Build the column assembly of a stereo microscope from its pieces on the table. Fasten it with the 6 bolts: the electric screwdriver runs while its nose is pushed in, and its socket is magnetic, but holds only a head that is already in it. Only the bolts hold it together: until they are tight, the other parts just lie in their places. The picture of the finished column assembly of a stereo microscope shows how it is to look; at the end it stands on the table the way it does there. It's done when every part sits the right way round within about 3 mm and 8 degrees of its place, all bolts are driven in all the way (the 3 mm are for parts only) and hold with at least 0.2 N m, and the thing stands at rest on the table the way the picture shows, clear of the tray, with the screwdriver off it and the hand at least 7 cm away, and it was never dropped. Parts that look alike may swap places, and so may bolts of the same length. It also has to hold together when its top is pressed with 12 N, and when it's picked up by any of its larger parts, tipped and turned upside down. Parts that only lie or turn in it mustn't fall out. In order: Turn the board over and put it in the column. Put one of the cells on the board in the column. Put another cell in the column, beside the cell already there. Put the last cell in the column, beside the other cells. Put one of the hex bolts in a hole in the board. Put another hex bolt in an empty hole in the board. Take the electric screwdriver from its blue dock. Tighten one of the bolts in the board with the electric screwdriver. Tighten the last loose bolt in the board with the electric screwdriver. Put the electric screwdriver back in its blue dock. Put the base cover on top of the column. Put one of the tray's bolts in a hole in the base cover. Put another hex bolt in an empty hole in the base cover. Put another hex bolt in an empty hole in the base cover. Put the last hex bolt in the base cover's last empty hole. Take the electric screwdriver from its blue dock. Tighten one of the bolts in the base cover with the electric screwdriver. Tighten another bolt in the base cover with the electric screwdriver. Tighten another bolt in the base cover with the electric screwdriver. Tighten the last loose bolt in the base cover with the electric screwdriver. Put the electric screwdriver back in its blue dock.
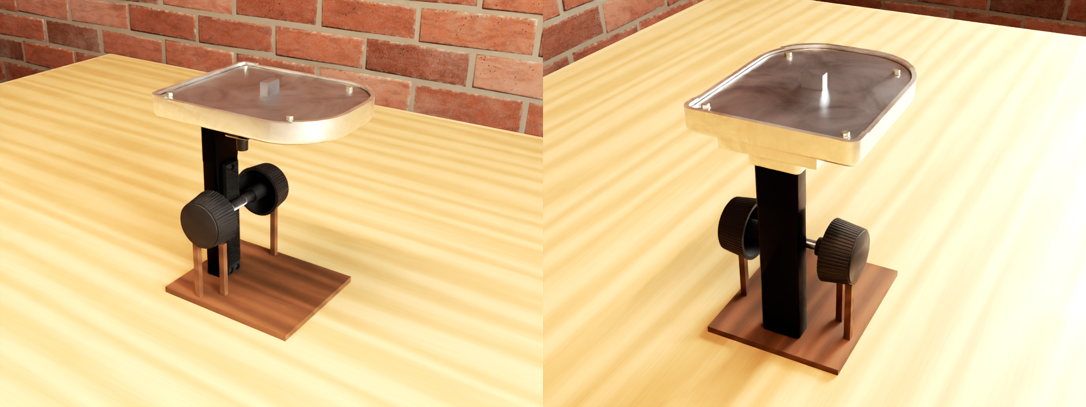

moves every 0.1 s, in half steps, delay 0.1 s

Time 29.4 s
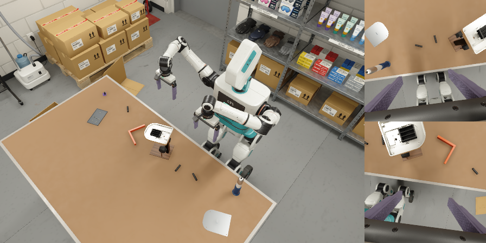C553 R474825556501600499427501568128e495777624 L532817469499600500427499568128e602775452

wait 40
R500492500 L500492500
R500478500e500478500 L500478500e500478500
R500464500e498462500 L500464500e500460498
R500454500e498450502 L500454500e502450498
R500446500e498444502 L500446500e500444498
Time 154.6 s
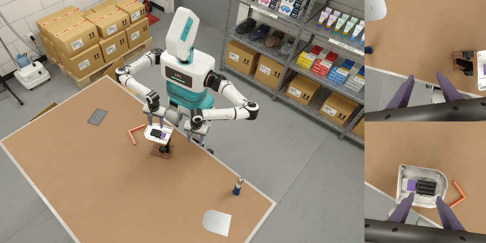C553 R458844503501600500405501531062e408784557 L519844471499600499405499532062e593783483

hold
B500500501
R504500497 L506500501500498500500 B500500510
R517500491500496500500 L522500501500494500500 B500500527
R536500482500490502500 L543500503500490500500 B500500543
R543500479500488502500 L552500506500488502500 B500500550
R532500487500492500500 L539500506500492502500 B500500546
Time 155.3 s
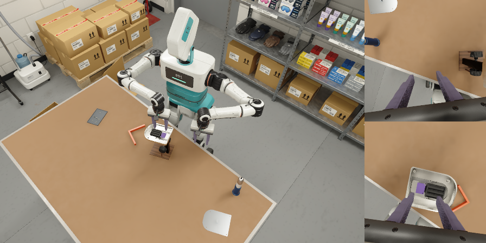C553 R469844497501600500402501521062e415784547 L532844473499600499402500521062e605784492

R506500499 L509500503 B500500532
R477500508500504498500 L473500494502506498500 B500500513
R457500511500510500500 L451500487502512498500e460480466
R457500513500512500500 L452500489500510498500
R475500510500508500500 L471500495498506500500
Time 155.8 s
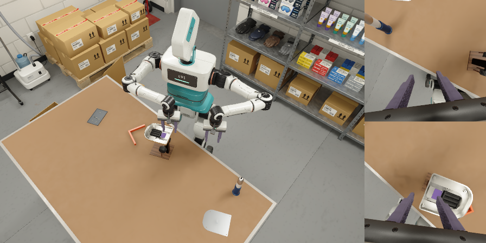C553 R477844494500600500401500512062e417784539 L542844475499600500401499514062e612783499

R493500505 L489500498
hold
hold
hold
R498500500
L500500498
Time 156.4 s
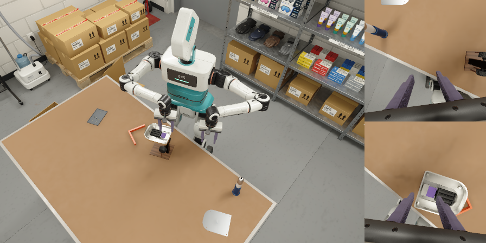C553 R475844495500600500401500515062e416784540 L540844474499600499401499515062e611783499

R500500500 L500500500
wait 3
R496500503500504500474
R487500510500510500500
R471500519500520500500
R454500530500532500500
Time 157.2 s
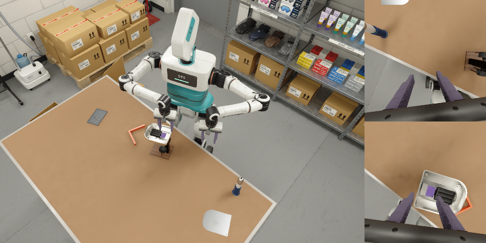C553 R473844496500600500402500520062e413784541 L540844474499600499401499515062e611783499

R440500540500544500500
R427500550500554500500
R420502555502558500500
R416504556502560500500
R415510554502560500500
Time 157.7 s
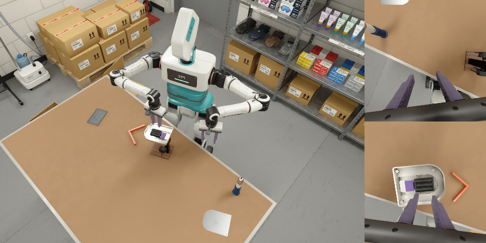C553 R454844509501600499422501562036e394785557 L540844474499600499401499515062e611783499

R416520556502560502500
R416526556502562502500
R417530554500562500500e453510588
R415530552500560500500
R413530554502560502500
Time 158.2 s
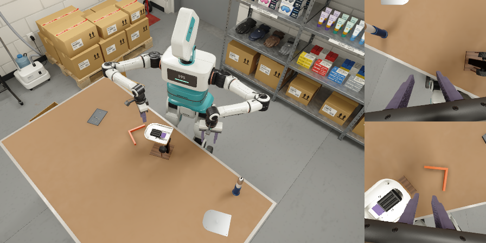C553 R431850524500600499469501595036e380789582 L540844474499600499401499515062e611782499

R413530554502560502500
R415532554500560500500
R417534554500560500500
R417532552500560500500
R419530549500560502500
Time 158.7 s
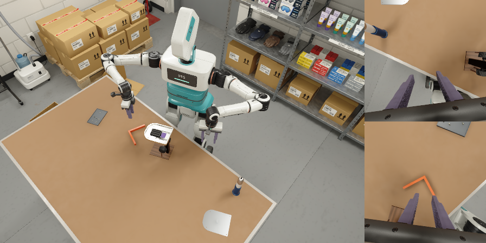C553 R408859539500600499526501596036e376794609 L540844474499600499401499515062e611782499

R419530549502560502500
R419530551500560502500
R419530553500560500500
R418530556500560500500
R417532554500560502500
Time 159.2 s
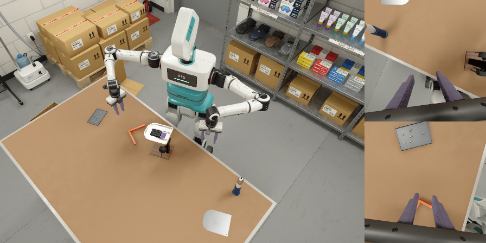C553 R386867553500600500575500566036e379795629 L540844474499600499401499515062e611782499

R419532551500562502500
R419530551500560500500
R419528551500560500500e514506534
R419530553500560502500
R421530551500560502500
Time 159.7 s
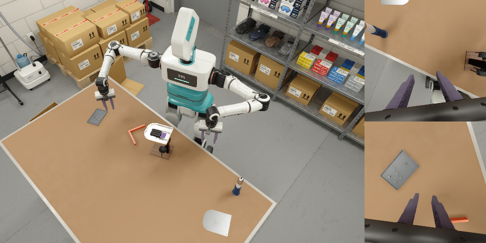C553 R366875566500600500598500520036e382795638 L540844474499600499401499515062e611783499

R419530553500560502500
R423530553500556502500
R432526545500550502500
R444520533500540502500
R463512522500526502500
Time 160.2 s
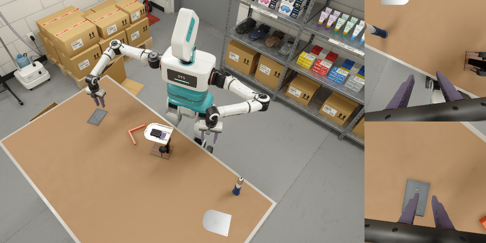C553 R344884581500600501593500462036e383795641 L540844474499600499401499515062e611783499

R480506511500516500500
R491502506
hold
hold
hold
hold
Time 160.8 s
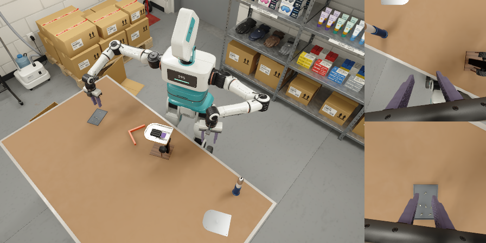C553 R340885583500600501588501453036e383795640 L540844474499600499401499515062e611783499

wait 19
R500502498500502502500
R497504496498510502500
R495508495497518505500
R493510493495530507500
R493514491493542509500
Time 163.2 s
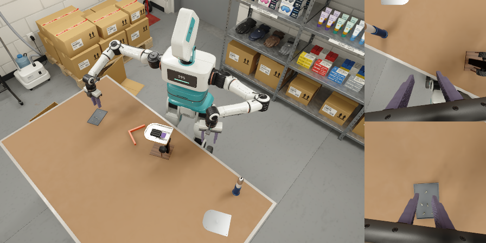C553 R339886582497600500583502445036e383795640 L540844474499600499401499515062e611783499

R490520489490550512500
R488524490488550512500
R490528489489544510500
R494532491491534506500
R497534494494522503500
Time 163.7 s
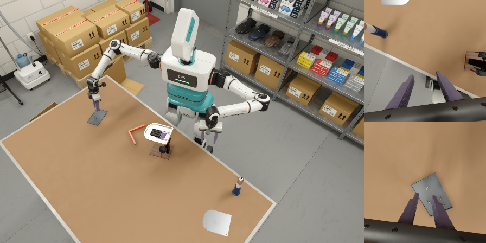C553 R336893579486599494550502413036e383795641 L540844474499600499401499515062e611783499

R498530498496512503500
R498522498
R498514500
R500506500
hold
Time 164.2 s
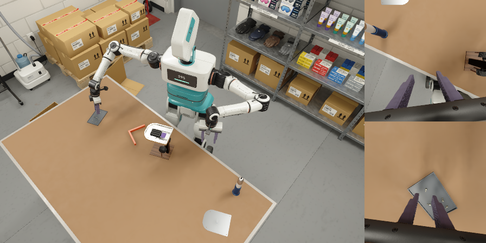C553 R336899579485599493545501411036e383796639 L540844474499600499401499515062e611783499

hold
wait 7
R500500500500500500474
R500504500
R500508500500502500500
R500514500500504500500
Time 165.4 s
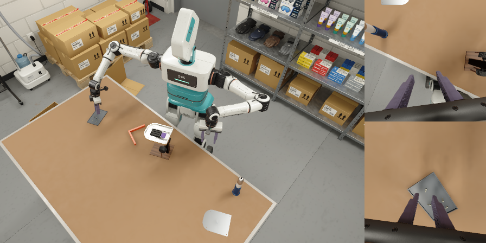C553 R336899579485599493545501411028e383796639 L540844474499600499401499515062e611783499

R500516500500504500500
R500518502500504500500
R502518500500504500500
R502514500
R500510500
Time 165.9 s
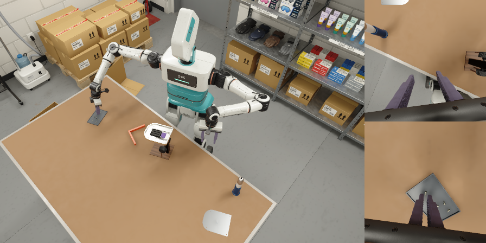C553 R336904579485599494542501409010e382797637 L540844474499600499401499515062e611783499

R498506500
R500504500
R500504500
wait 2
R502506500500500500503
hold
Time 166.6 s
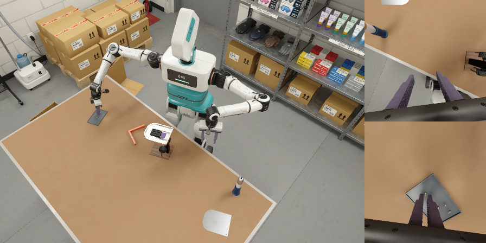C553 R336905579484599494541501409010e381797637 L540844474499600499401499515062e611783499

hold
R500506502500500500495
R500506502500500500494
hold
hold
hold
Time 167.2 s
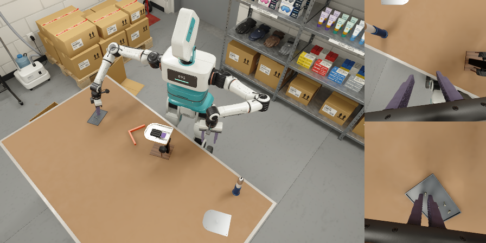C553 R336905579484598493542501409005e382797637 L540844474499600499401499515062e611783499

hold
hold
R500506502502500500495
hold
hold
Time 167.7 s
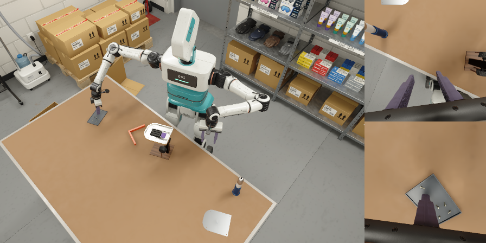C553 R336905579484599494541501409000e381797637 L540844474499600499401499515062e611783499

hold
hold
hold
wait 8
R500506500500500498514
R500506500500500498510
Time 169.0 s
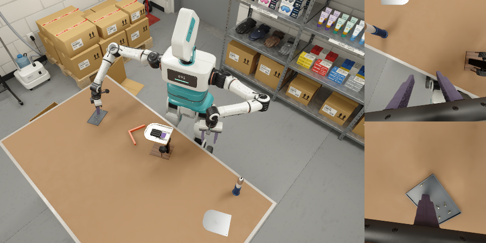C553 R336905579484599494541501409000e381797636 L540844474499600499401499515062e611783499

R500504500500500500500
R499506504
R499504504
R500502500
R500498500
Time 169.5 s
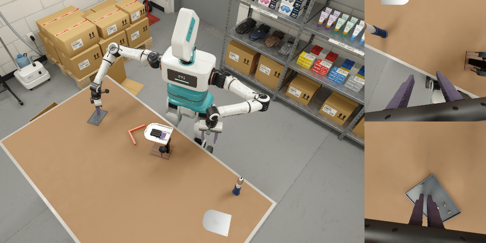C553 R336905579484599494541501409010e381797636 L540844474499600499401499515062e611783499

R500490500
R498480500500500500526
R498478500
R500480500
R502484500
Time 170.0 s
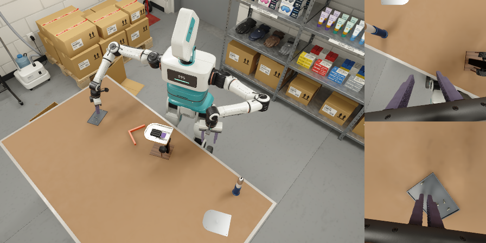C553 R336900579484599494541501409027e382796638 L540844474499600499401499515062e611783499

R500488500
hold
hold
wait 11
R500498498
R496496490498498502500
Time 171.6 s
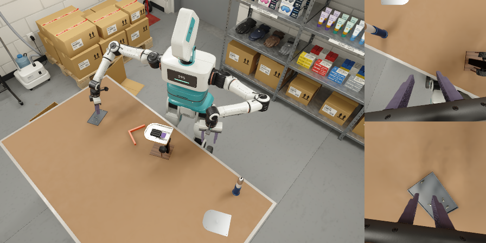C553 R336899579485599494541501409036e383796639 L540844474499600499401499515062e611783499

R491492481498494502500
R483486466496490503500
R474482451497486505500
R470482440495482509500
R468484436495480509500
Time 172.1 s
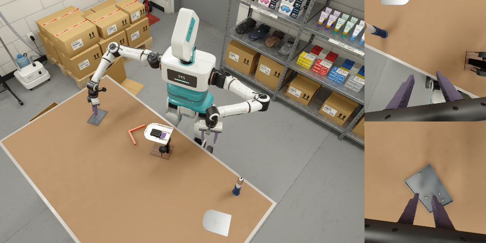C553 R332896572483598491548500412036e381797636 L540844474499600499401499515062e611783499

R471492446495484507500
R477504459497488507500
R484514476499492504500
R492518487498496502500
R497518494498498502500
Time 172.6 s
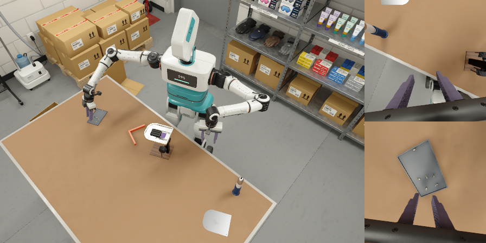C553 R325896559479597485559501419036e378800627 L540844474499600499401499515062e611783499

R500514498
hold
R500502502
hold
hold
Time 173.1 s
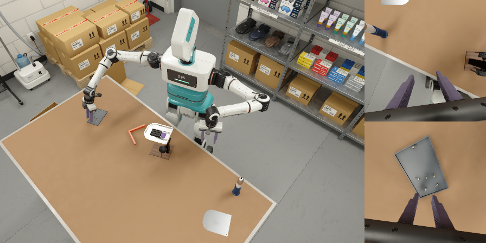C553 R325898559478596484560501420036e378801626 L540844474499600499401499515062e611783499

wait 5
R500500500500500500474
R500504500
R500508500
R500512500500498500500
R500514500
R500516500500498500500
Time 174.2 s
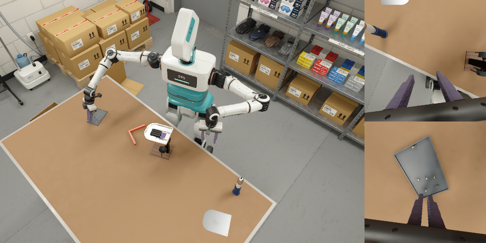C553 R325900559478596484561501420010e378802625 L540844474499600499401499515062e611783499

R502518500
R502514500
R500510498
R500506500
R500504500
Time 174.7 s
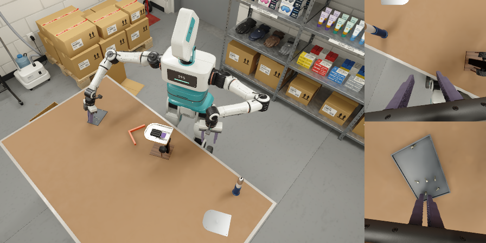C553 R325904559478596484561501421010e378803624 L540844474499600499401499515062e611783499

R500504500
hold
hold
R500502502500498500503
R500502502500498500503
R500504502502500500503
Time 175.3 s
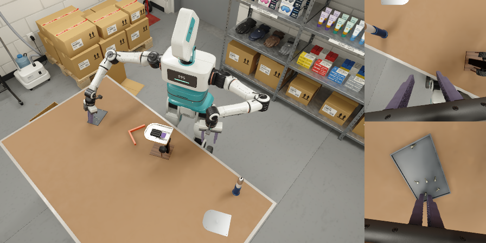C553 R325904559478596484562501421010e378803624 L540844474499600499401499515062e611783499

R500504500502500500497
hold
hold
hold
hold
hold
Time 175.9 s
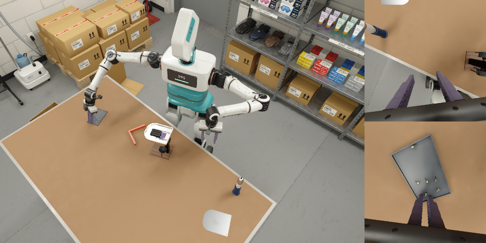C553 R325904558478596484562501421004e378803624 L540844474499600499401499515062e611783499

R499502504500500500495
hold
R498502500
hold
hold
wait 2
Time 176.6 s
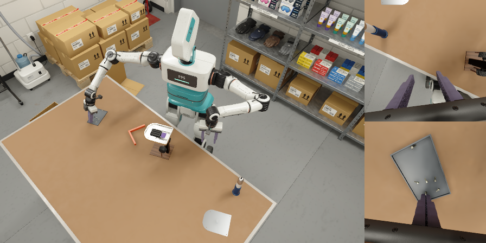C553 R325904559478596484562501421002e378803624 L540844474499600499401499515062e611783499

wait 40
L500500500500500500460
R500498500 L492500503500498500460
R500492500 L483500507500492502460
R501482496500502500500 L466500514501486506500
R505472495500502498500 L449500522501478508460
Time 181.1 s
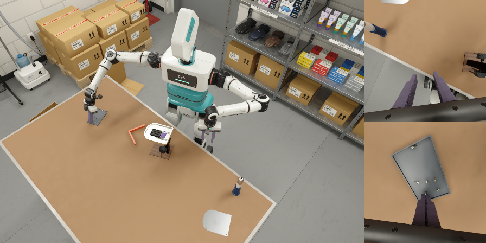C553 R325903559478596484561501421002e378802625 L536844476497600499400497509024e609783497

R519464491499504494500 L432500529502470510476
R538460484500508490500 L417498536504464512500
R557458477502512486500 L411498538506460513500e454484477
R574460470501514480500e500488498 L409498537506458515500
R586464466501516478500 L409498537506460515500
